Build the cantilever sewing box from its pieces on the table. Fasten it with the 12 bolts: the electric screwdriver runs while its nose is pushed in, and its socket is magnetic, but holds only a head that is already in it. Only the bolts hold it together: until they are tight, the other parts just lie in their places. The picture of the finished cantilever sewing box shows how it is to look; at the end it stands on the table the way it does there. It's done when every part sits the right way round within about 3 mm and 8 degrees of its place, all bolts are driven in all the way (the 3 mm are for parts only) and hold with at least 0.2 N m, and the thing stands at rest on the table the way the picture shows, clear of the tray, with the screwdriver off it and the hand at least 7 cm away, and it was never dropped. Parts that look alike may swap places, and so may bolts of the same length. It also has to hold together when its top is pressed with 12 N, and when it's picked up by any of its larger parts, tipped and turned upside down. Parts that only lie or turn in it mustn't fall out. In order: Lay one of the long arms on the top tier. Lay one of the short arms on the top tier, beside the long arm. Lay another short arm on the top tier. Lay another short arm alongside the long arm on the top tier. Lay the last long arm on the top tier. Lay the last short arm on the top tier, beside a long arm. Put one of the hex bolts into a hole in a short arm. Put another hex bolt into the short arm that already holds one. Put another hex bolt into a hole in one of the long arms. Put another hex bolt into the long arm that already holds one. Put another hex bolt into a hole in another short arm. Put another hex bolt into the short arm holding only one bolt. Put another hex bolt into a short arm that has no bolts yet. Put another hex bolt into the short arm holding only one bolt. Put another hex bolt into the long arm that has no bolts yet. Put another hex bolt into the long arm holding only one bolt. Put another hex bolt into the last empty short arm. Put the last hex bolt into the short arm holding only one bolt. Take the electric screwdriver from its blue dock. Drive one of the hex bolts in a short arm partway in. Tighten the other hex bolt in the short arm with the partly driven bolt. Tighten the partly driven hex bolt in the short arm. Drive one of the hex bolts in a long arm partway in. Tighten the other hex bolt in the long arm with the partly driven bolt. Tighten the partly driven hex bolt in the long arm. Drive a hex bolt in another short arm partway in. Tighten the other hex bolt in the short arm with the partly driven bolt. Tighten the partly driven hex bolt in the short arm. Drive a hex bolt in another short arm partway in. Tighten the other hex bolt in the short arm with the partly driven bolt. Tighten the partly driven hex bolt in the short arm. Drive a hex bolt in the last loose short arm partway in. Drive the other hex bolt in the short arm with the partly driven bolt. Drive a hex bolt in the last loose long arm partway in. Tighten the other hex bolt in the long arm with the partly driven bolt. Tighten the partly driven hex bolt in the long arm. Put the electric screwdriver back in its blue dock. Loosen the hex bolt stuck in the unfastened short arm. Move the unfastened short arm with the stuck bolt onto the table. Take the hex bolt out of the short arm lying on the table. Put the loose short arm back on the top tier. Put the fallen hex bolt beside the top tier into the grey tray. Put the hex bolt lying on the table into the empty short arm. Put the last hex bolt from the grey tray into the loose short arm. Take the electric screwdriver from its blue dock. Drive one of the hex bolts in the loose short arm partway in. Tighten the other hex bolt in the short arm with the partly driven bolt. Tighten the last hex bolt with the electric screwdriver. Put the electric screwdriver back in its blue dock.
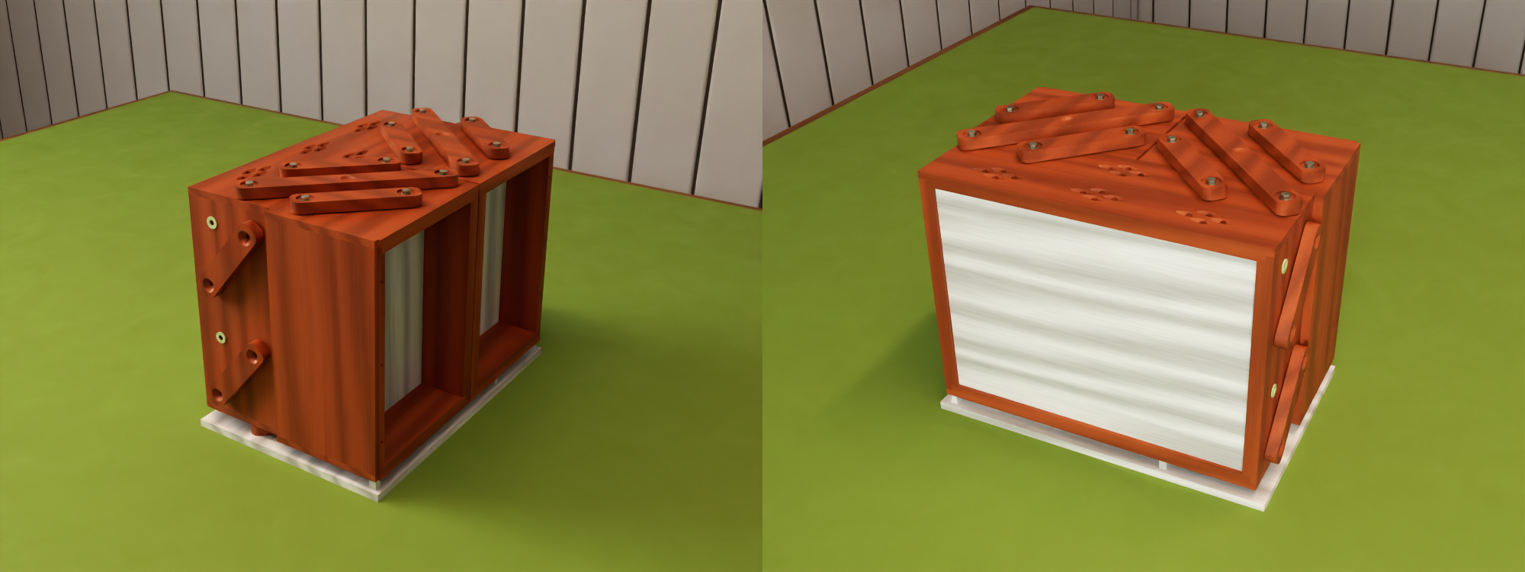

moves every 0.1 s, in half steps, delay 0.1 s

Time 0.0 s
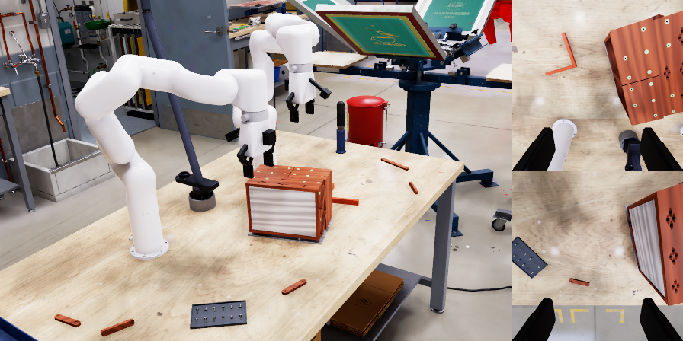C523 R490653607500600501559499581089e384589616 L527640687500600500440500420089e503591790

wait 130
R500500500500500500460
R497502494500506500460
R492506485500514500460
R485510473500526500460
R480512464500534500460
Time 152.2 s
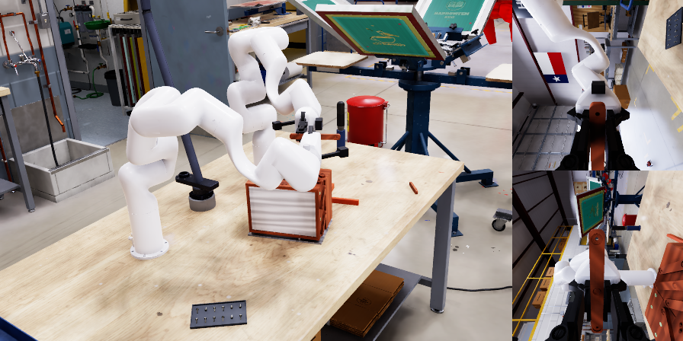C523 R532641631520501598500600499030e428600603 L524640644481499402500600499016e483588777

R504498520
R502498518
R502498516
R503500512500500500470
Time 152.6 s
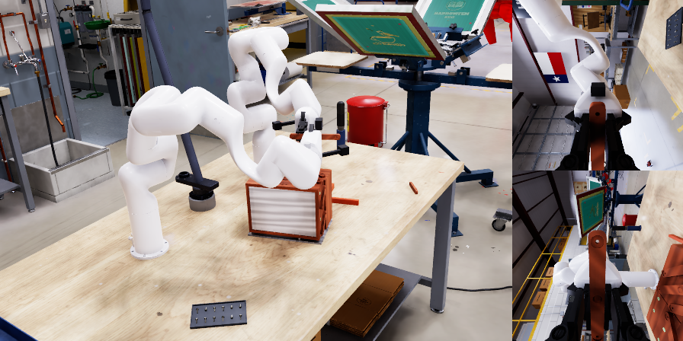C523 R533641634519501598500600499030e428600604 L524640644481499402500600499016e483588777

hold
hold
hold
R500500500
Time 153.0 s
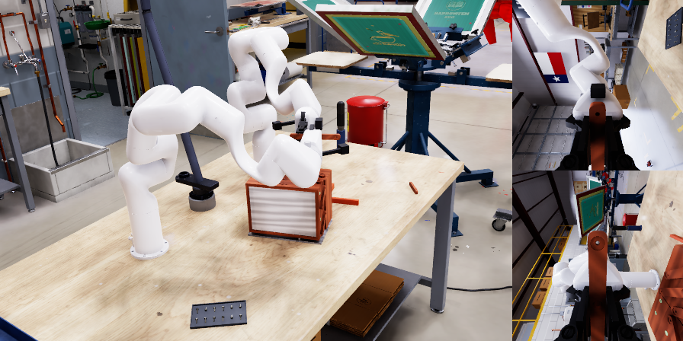C523 R533641636519501598500600499016e428600605 L524640644481499402500600499016e483588777

hold
hold
hold
hold
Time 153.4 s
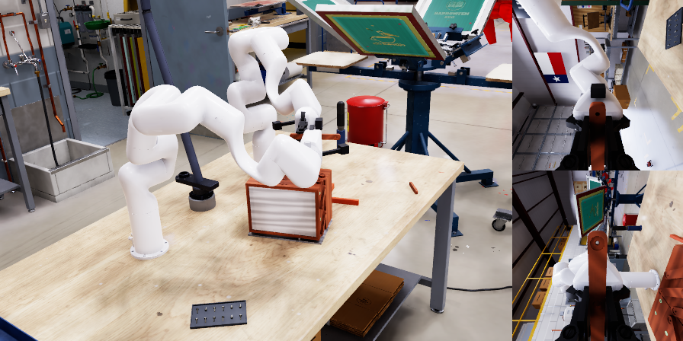C523 R533641636519501598500600499016e428600605 L524640644481499402500600499016e483588777

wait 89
L502500500500500500514
hold
hold
hold
hold
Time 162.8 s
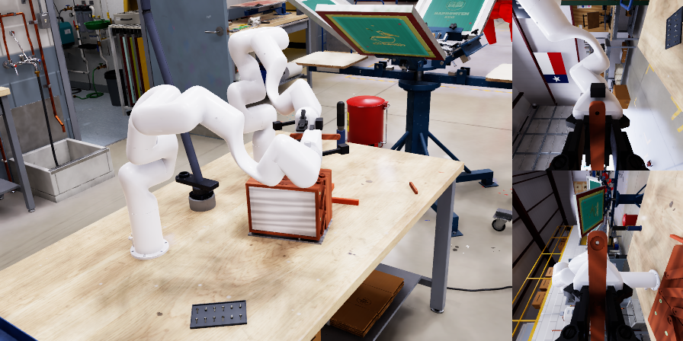C523 R533641636519501598500600499016e428600605 L524640644481499402500600499030e483588777

L501498506
L501498512
L504500522
L505502530
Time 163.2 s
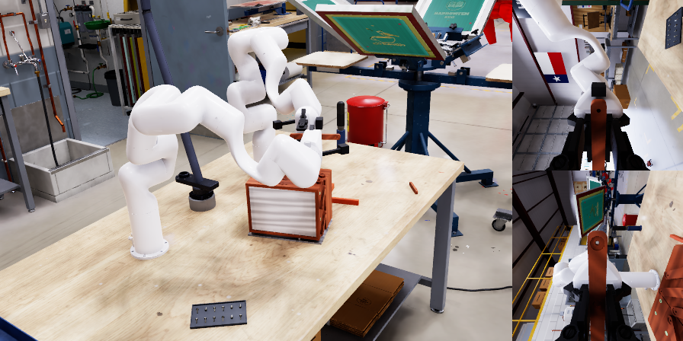C523 R533641636519501598500600499016e428600605 L525640645481499402500600499030e482588778

R499500494 L516508545510504497500
R499500488 L525514556520508496500
R500502478496500500500 L535522555527512493500
R502504478494498501500 L534528543533514491500
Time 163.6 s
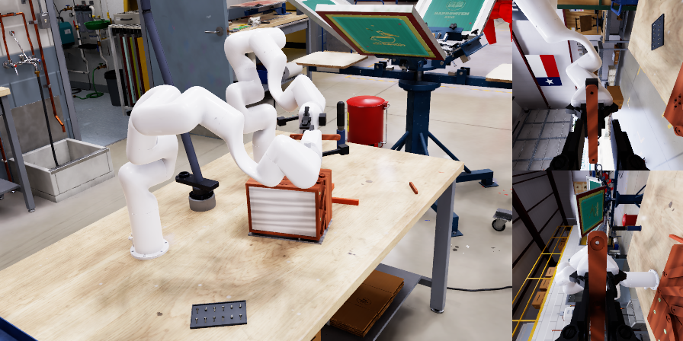C523 R533641634520501598500600499016e428600604 L528642655478507403502600507030e478590783

R517508488484494504500 L535528533535514491500
R535514507474488504500 L535530529537514488500
R541516524466484505500 L535532527537516488500
R533522529464486505500 L535530525535516487500
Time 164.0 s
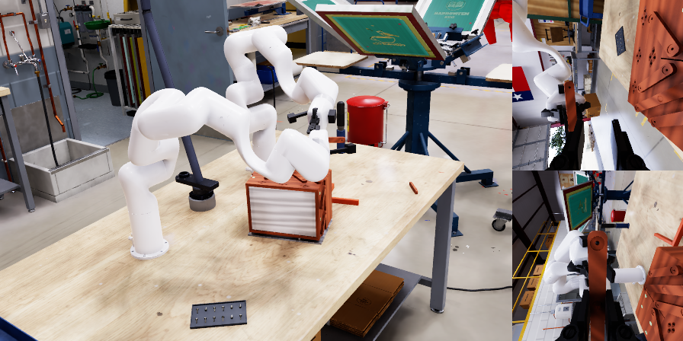C523 R537643633513514598498599486016e431602603 L535648662470532410511595530030e478590781

R519522530462486504500 L539534526535518487500
R505520534462486502500 L541538528533520487500
R495520533460486500500 L549542533531520485500
R489518533462486500500 L550544535529522485500
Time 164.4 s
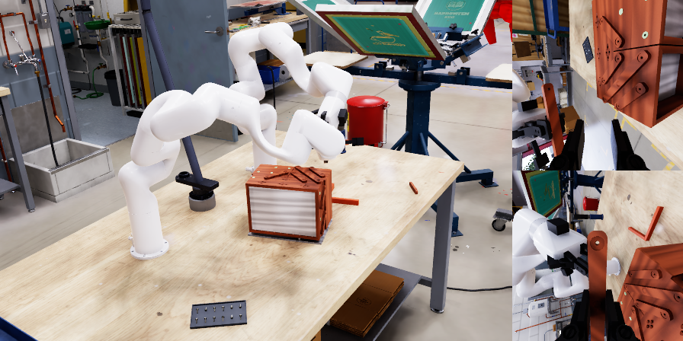C523 R540647639503539592499592461016e437605606 L543655668463555425524584549030e483588775

R483518536462484500500 L556546537529524483500
R479520532462484500500 L556550537527526485500
R477520530462484498500 L560550538525526484500
R475520535461484496500 L562554540523528484500
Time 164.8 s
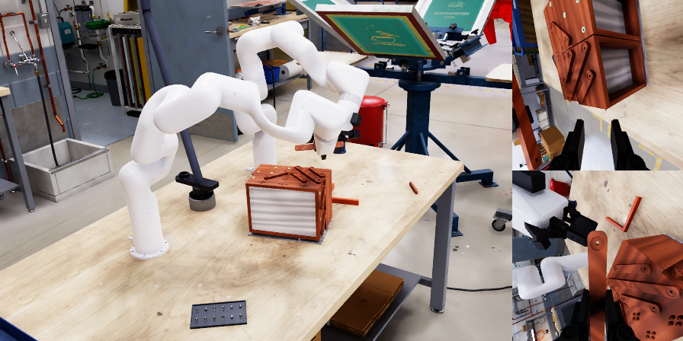C523 R537651646494562578505579438016e437602613 L555665675459572443542570558030e493586766

R473520535461484496500 L564550540520528482500
R473520531463486493500 L564552542520528480500
R467520533463484493500 L566554544520530478500
R465518532463486491500 L566552544518530480500
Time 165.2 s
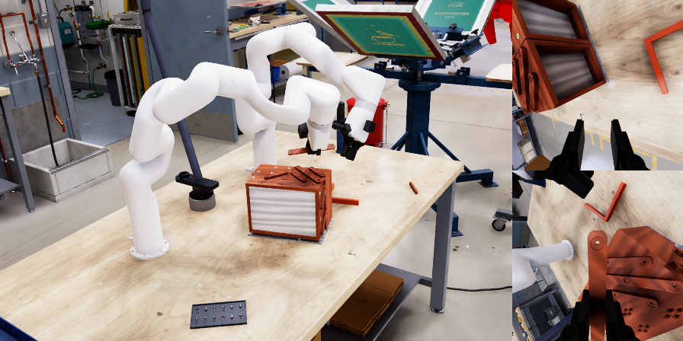C523 R532655652489580559515560421016e433598620 L568676684460584463562554556030e503587758

R461518530463484491500 L571554545516530480500
R458518528463484490500 L570556543514528479500
R452520525463484490500 L570558543514530477500
R446518523463486488500 L568554544512530477500
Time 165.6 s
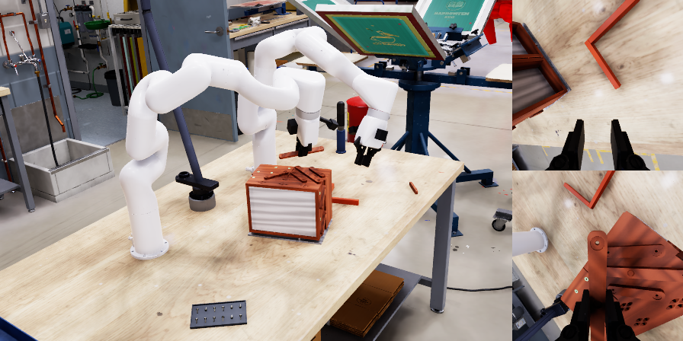C523 R523659658490593535528537411016e425593627 L582687693467592480580538547030e513590752

R431518519465486487500 L570554543510530477500
R417518518465484487500 L573556545510530477500
R413528512469486487500 L573558545508530477500
R419540510471488489500 L575558545506532475500
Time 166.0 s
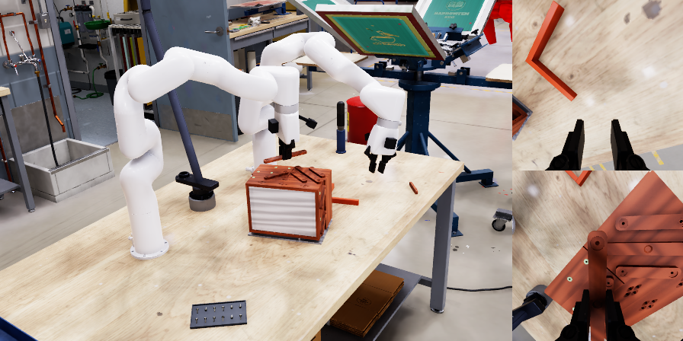C523 R509663662496599510540511409016e410588634 L597698702479598493593522530030e520594748

R444546503481492492500 L574556543504530476500
R474536502 L568554540504530476500
R492522499 L558546535502524480500
L543536526500518484500
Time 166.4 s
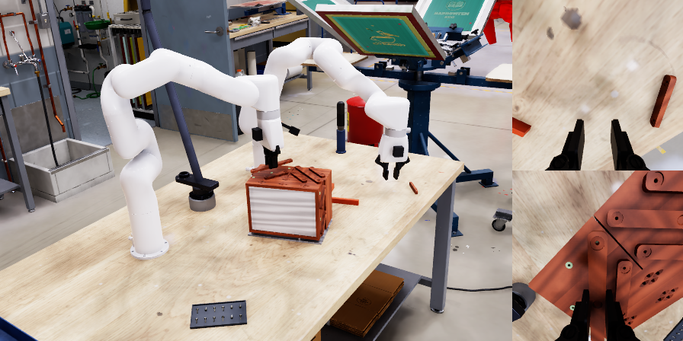C523 R500671663501600499544499410016e398587637 L612710711494600499599506509030e527598745

R500502502500500500500 L523520512499510490500
L508508503
hold
hold
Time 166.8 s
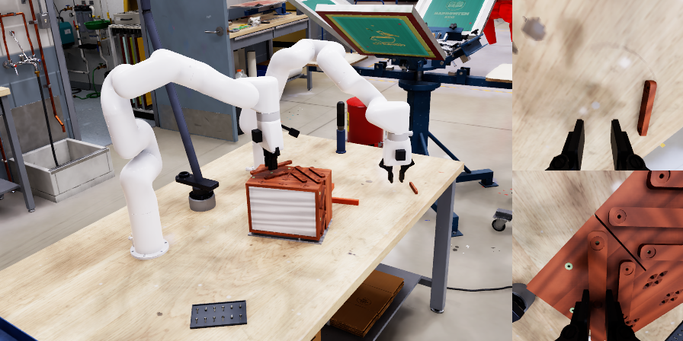C523 R499672663501600499544499410016e398587637 L616713713499600499600501503030e529599744

hold
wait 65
R500500500500500500507 L500500502500500500494
R500506500 L515500511
R500514500 L535500525500502500500
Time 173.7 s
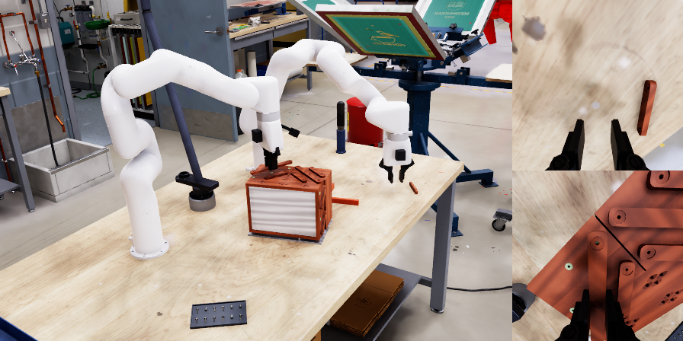C523 R499672663501600499544499410016e398587637 L616713713499600499600501503030e529599744

R498518500 L558506541
R498514500 L573516549502502500500
R500510500 L569530546
R500510500 L549540533500502500500
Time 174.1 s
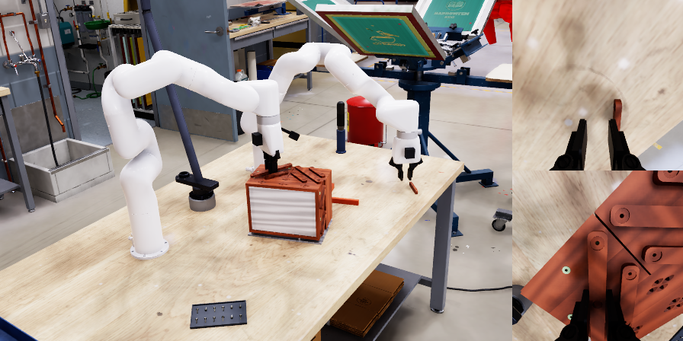C523 R499675663501600499544499410016e399587637 L628715722499600500600501502024e536603745

L526540516
L511532505500500500476
L502516498
L500506500500500498500
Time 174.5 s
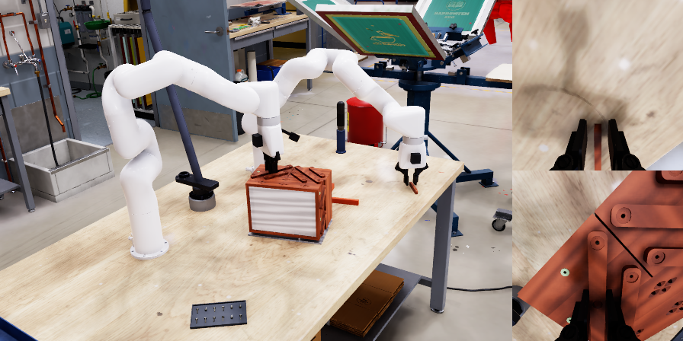C523 R499676663501600499544499410016e399587637 L633723725499600500600501501024e543609745

hold
hold
L500500500
hold
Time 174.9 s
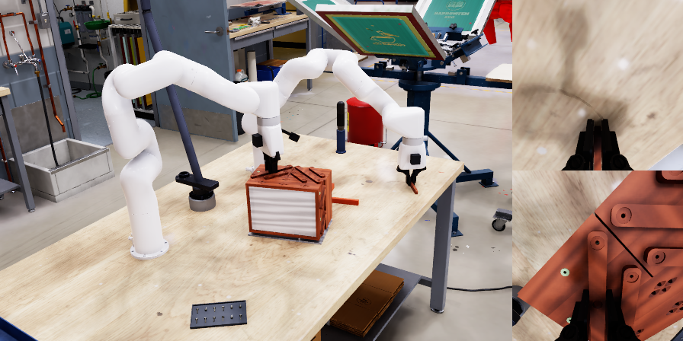C523 R499676663501600499544499410016e399587637 L633723725500600500600500501008e543609744

hold
hold
L500488500
L500472500
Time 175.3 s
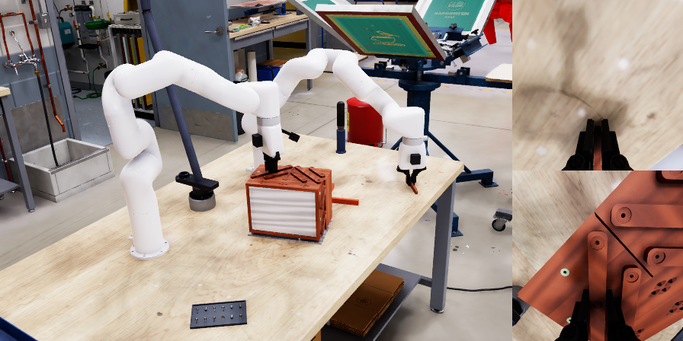C523 R499676663501600499544499410016e399587637 L633723725500600500600500501008e543610745

L502460500
L500464500
L498478500
hold
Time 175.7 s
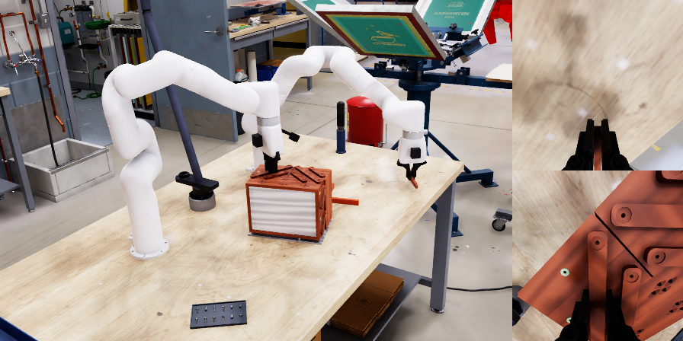C523 R499676663501600499544499410016e399587637 L633716725500600500600500501008e540607745

hold
hold
Le506498522
hold
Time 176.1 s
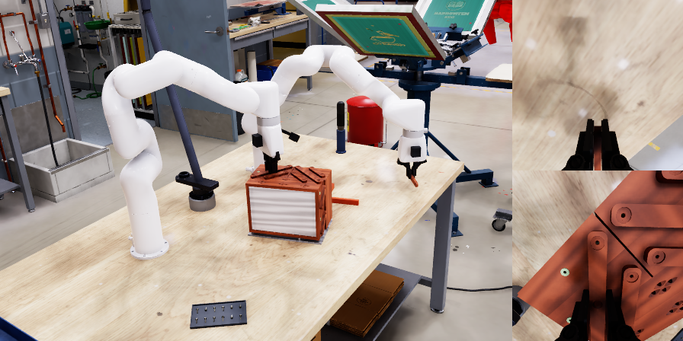C523 R499676663501600499544499410016e399587637 L633715725500600500600500501008e540607746

hold
hold
hold
L500500500
hold
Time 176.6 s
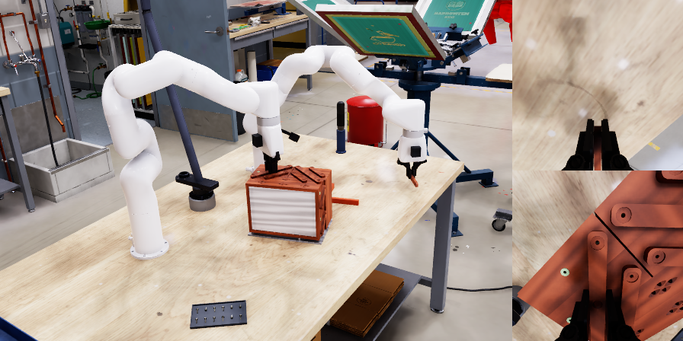C523 R499676663501600499544499410016e399587637 L633715725500600500600500501008e541606748

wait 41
R500500500500500500514 L494496497500498502500
R500500500500500500505 L479488486499494510500
R500498500 L461474470500490518500
R500492500 L441462455499486526500
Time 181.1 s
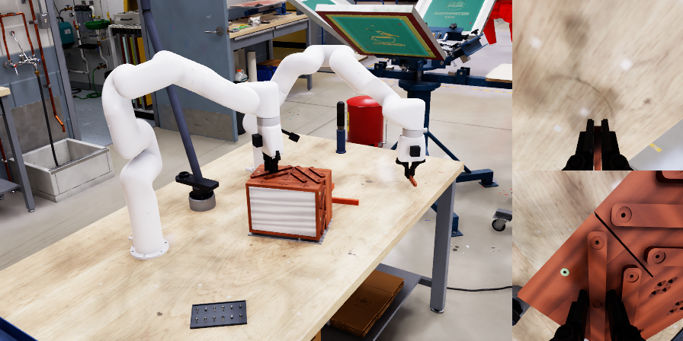C523 R499676663500600499544499410025e399587637 L630714723495600499600505504008e540606748

R500484500 L429454447497484530500
R500476500 L422452445495480535500
R506466497500504500500 L422450443495480537500
R519454490500516500500 L422452445493480537500
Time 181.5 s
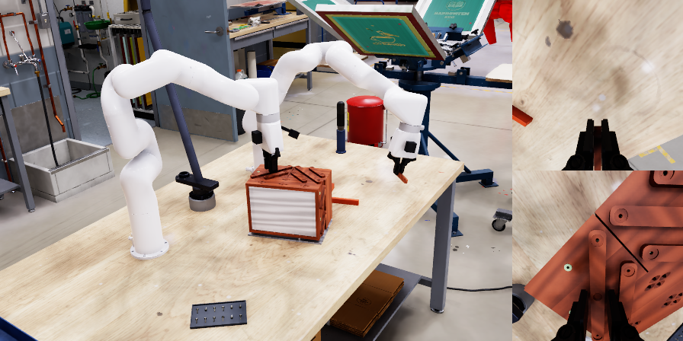C523 R499672663501600499544499410021e398587637 L616705713475597495596525516008e537604747

R532444479500526500509 L418452444491482535500
R538444472500534502500 L418450444491480535500
R538448472500536500500 L422450445489480533500
R541450470500538500500 L420450443489480535500
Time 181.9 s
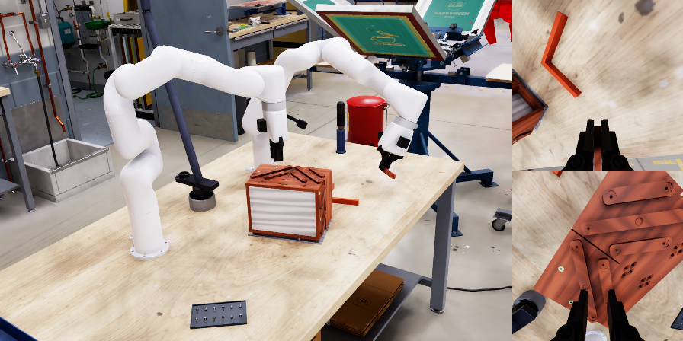C523 R505661659501600499526499403025e400587636 L600695701455588486584547526008e535602748

R541452470500536500500 L422448445487480533500
R541456468500538502500 L422450443485480534500
R542456472500538500500 L422450443485480534500
R543456470500538500500 L422448441483480532500
